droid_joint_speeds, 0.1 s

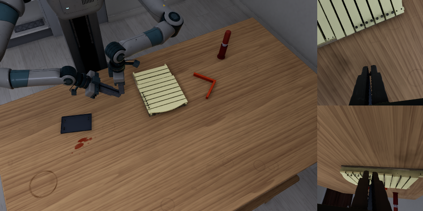R joints 63 42 -88 115 -121 32 7, 567 0 78, 27 74 -62, -94 34 0, 8. L joints 72 18 -79 99 -106 98 148, 576 21 99, 0 0 -100, 94 -33 0, 6. Torso joints 687. Base. Camera 1363 -197 1133, -50 27 -82, 46 89 2

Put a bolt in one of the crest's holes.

[0.00, 0.04, -0.01, 0.00, 0.03, -0.03, -0.04, 0.87, 0.00, 0.00, 0.00, 0.00, 0.00, 0.00, 0.00, 0.97, 0.000, 0.000, 0.000, 0.00]
